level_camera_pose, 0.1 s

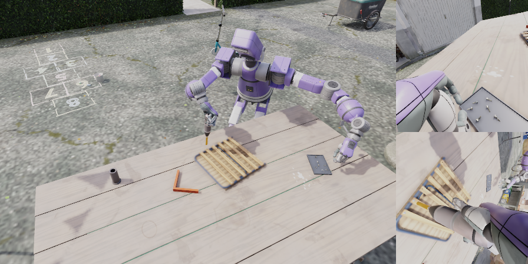R 39 841 1024, -21 63 -75, 92 39 8, 0, tips 70 93 79, 21 39 86, 5 39 74, -12 43 47. L 731 995 942, -29 95 11, 37 0 93, 5, tips 17 -32 106, 18 -61 108, 7 -44 74, -10 -40 66. Base. Camera 1063, -1 64 76, 100 1 0
R510710506479563425592539508000t500500500i500500500m500500500r500500500 L683749486471595511537500593005t500500500i500500500m500500500r500500500 B500500500

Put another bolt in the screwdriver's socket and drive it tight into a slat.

Rt495502502i500498494m500501494r499503499 L682754485472595513543500590005
